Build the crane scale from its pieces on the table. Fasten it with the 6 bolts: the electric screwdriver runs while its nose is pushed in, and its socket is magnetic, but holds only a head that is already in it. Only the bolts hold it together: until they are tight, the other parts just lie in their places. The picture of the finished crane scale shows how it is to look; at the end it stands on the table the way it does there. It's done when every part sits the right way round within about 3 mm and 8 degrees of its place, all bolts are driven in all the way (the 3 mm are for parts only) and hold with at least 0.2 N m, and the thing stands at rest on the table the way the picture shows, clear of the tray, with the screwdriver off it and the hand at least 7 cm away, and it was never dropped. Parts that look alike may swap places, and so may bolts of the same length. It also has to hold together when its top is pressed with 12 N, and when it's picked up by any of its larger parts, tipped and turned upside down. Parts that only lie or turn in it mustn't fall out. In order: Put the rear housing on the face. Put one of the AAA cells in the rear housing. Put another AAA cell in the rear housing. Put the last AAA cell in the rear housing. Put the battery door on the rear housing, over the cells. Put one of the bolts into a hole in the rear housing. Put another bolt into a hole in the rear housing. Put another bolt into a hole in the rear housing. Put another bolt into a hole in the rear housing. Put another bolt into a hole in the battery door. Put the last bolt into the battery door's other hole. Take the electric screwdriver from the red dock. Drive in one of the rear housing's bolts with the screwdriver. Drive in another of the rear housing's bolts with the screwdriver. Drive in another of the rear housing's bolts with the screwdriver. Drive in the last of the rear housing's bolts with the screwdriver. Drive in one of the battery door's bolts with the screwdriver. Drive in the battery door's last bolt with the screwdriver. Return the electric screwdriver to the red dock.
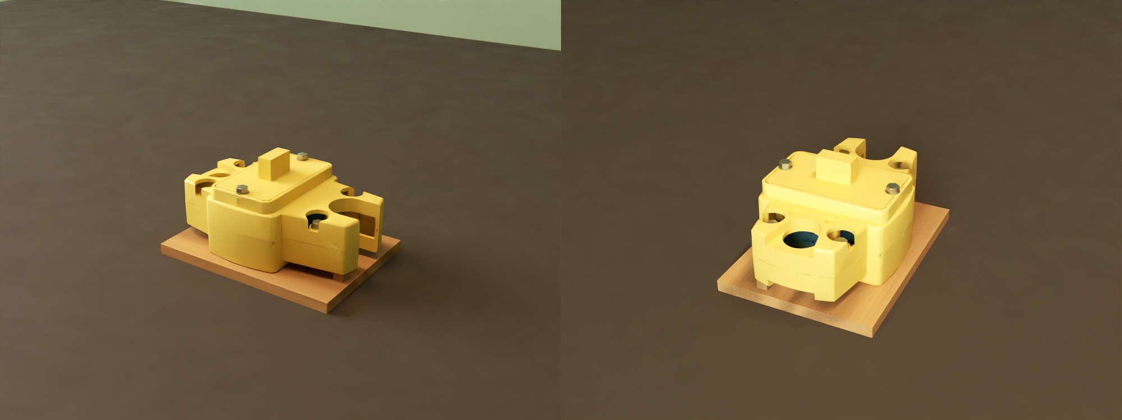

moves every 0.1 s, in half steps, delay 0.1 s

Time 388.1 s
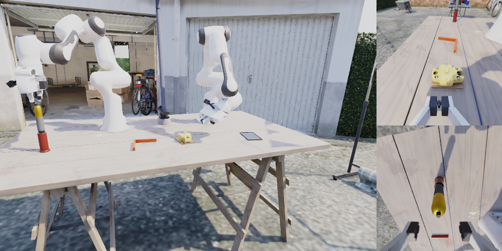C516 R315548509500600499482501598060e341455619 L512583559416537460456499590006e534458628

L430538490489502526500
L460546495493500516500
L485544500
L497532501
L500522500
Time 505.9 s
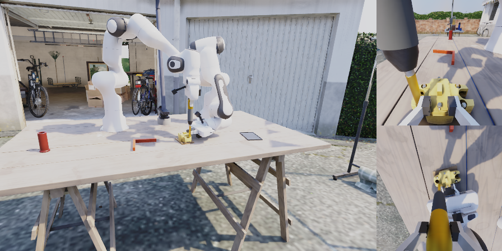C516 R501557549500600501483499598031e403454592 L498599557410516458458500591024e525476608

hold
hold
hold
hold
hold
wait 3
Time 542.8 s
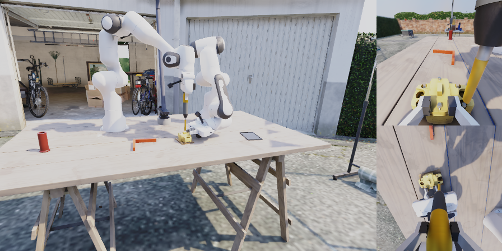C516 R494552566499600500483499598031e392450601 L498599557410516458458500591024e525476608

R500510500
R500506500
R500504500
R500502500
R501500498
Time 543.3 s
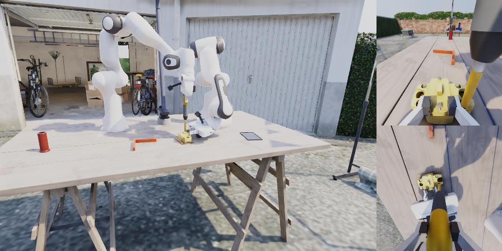C516 R494554566499600500483499598031e393450600 L498599557410516458458500591024e525476608

R499500497
R497500497
R497500497
R499498497
hold
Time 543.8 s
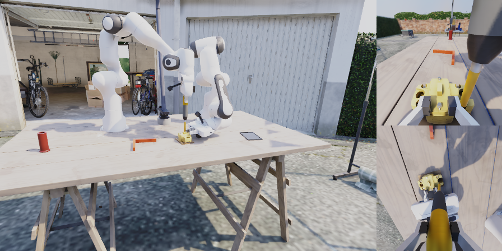C516 R494555565499600501482499598031e393450600 L498599557410516458458500591024e525476608

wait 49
R499498502
hold
hold
R500500500
R500502500
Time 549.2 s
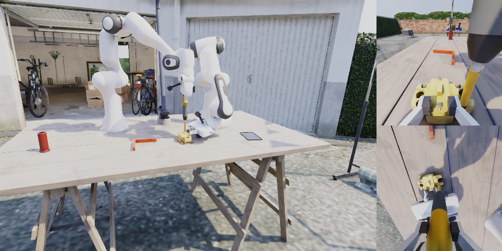C516 R494555565499600501483499598031e393450600 L498599557410516458458500591024e525476608

hold
hold
hold
hold
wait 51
R500502500
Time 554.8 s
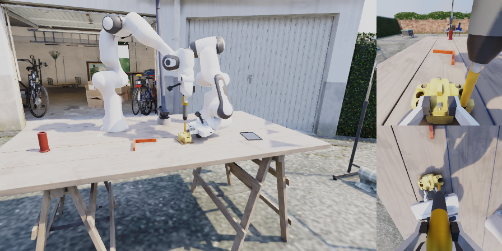C516 R494555565499600500483499598031e393450600 L498599557410516458458500591024e525476608

hold
R500504500
R500506500
R498508499
R500508500
R500508500
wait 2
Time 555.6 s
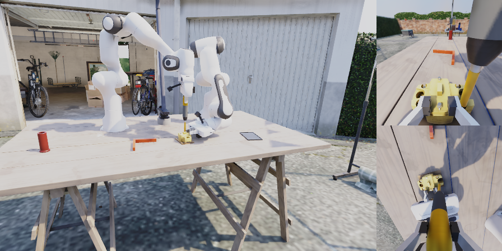C516 R494556565499600501483499598031e394450600 L498599557410516458458500591024e525476608

R497508501
hold
hold
R500508500
hold
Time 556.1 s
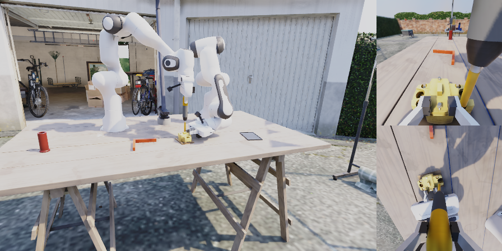C516 R493556565500600500483499598031e394450600 L498599557410516458458500591024e525476608

hold
hold
R497508501
hold
R500508500
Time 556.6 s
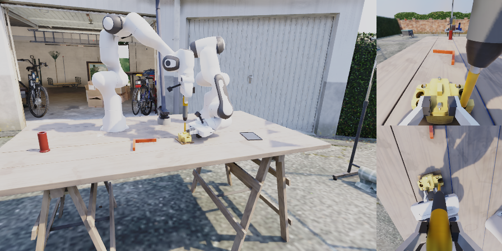C516 R493556565500600500483500598031e394450600 L498599557410516458458500591024e525476608

R500508500
hold
hold
R498508499
hold
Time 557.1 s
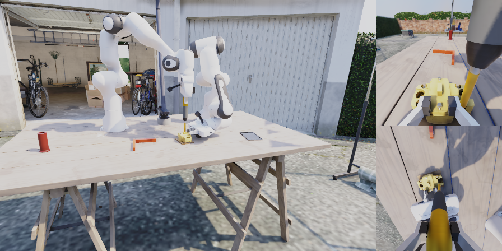C516 R494556565499600500483499598031e394450600 L498599557410516458458500591024e525476608

hold
hold
hold
R499510502
hold
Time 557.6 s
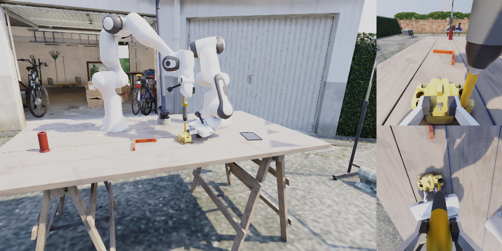C516 R494556565500600501482499598031e394450600 L498599557410516458458500591024e525476608

hold
R498508499
hold
hold
hold
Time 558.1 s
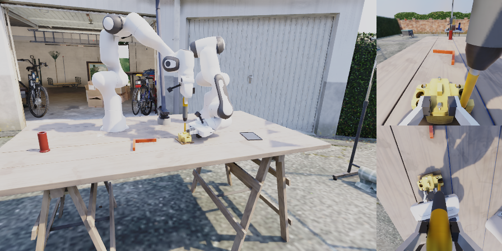C516 R494557565500600501482499598031e394450600 L498599557410516458458500591024e525476608

hold
hold
R497508501
hold
R500508500
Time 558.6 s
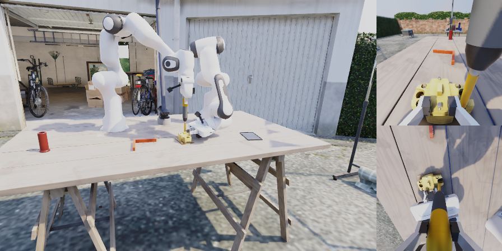C516 R493557565500600500483499598031e394450600 L498599557410516458458500591024e525476608

R500510500
hold
hold
hold
hold
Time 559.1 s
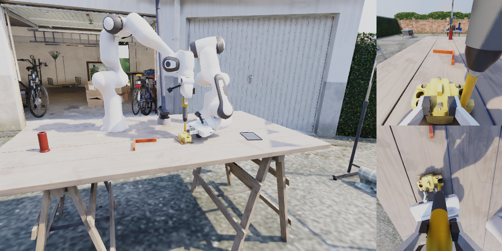C516 R494557565499600501483499598031e394450599 L498599557410516458458500591024e525476608

hold
hold
hold
hold
hold
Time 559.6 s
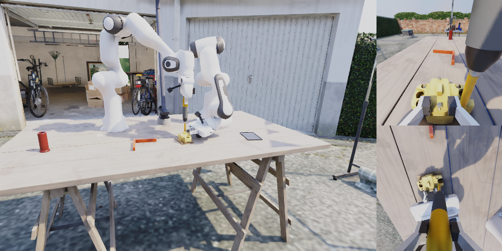C516 R494557565499600501483499598031e394450599 L498599557410516458458500591024e525476608

hold
hold
hold
hold
hold
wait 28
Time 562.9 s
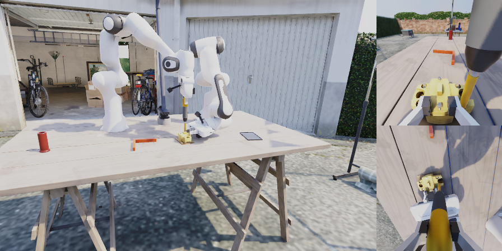C516 R494557565499600501483499598031e394450599 L498599557410516458458500591024e525476608

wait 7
R498500499
R497486501
R497466501 L501508503
R498446499 L503500503
R496438485 L501496503
R487456461 L495494498
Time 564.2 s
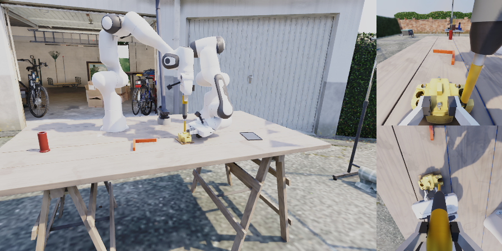C516 R493549565499600500482499598031e390449602 L499599557411517458458500591024e525475609

R479478444 L491498496500502500521
R477492444
R479500453
R484504467 L501498498
R490504483
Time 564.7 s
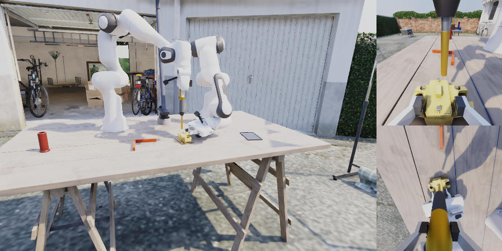C516 R488546553499600501483499598031e388449600 L498598557410517459459500591045e525475609

hold
R501498498 L500502500
L500504500
L499508502
L500510500
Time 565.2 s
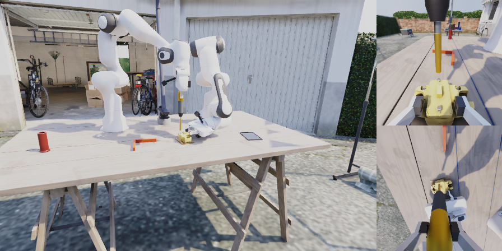C516 R487546551499600501483499598031e389449600 L498599557410517459459500591045e525475608

L500510500
L500508500
L500506500
L500508500
L499510502
